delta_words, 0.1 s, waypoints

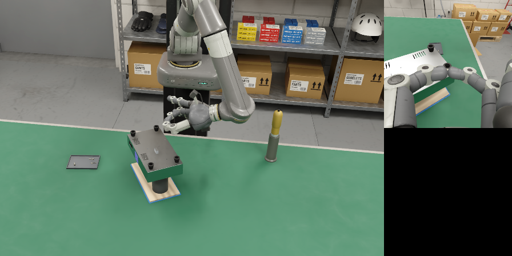R -71 847 1283, -93 32 16, 17 0 99, 0, tips 0 -13 157, 30 115 165, 0 10 160, -30 116 164. Base. Camera 1031, 2 56 83, 100 -3 0

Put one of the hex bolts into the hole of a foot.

R left 22 away 4 tipaway 0t500500500i500505496m500499499r500500500 B500500500
